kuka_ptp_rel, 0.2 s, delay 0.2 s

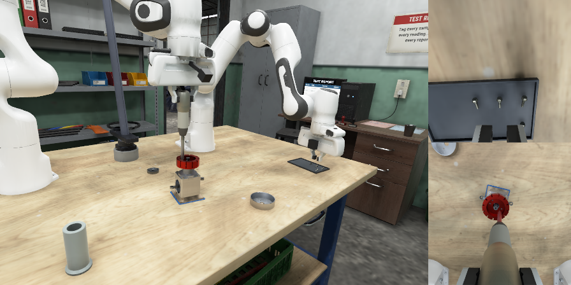R joints 4 -7 41 128 5 57 42, 414 6 306, 0 0 -100, 0 -100 0, 37. L joints -56 32 27 126 -31 28 -105, 544 605 47, 0 0 -100, 98 -17 0, 14. Camera 1004 -402 389, -71 64 -28, 66 75 5

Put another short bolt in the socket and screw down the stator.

R: PTP_REL {A1 0.02, A2 -0.03, A3 0.00, A4 0.07, A5 0.02, A6 -0.05, A7 0.00}
R: GRIP(0.0)
